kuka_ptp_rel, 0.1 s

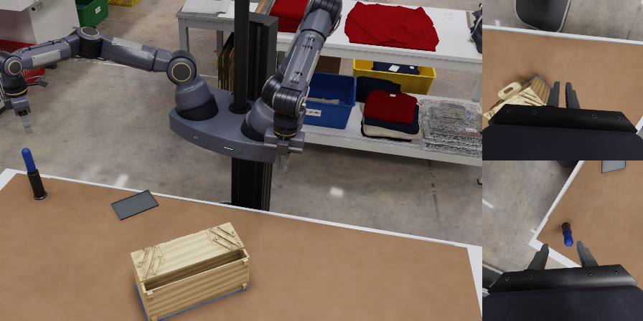R joints 55 56 75 52 -74 98 27, 529 -522 297, 0 0 -100, 57 82 0, 56. L joints -8 3 -23 116 -22 58 12, 345 330 313, 0 -1 -100, -26 97 -1, 11. Torso joints 592. Base. Camera 1376 706 1186, -71 -35 -62, -46 89 2

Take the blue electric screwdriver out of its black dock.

R: PTP_REL {A1 -1.11, A2 1.49, A3 -0.64, A4 -1.83, A5 -1.05, A6 -0.70, A7 -1.35}
L: PTP_REL {A1 0.11, A2 0.06, A3 -0.06, A4 -0.19, A5 0.36, A6 0.41, A7 -0.31}
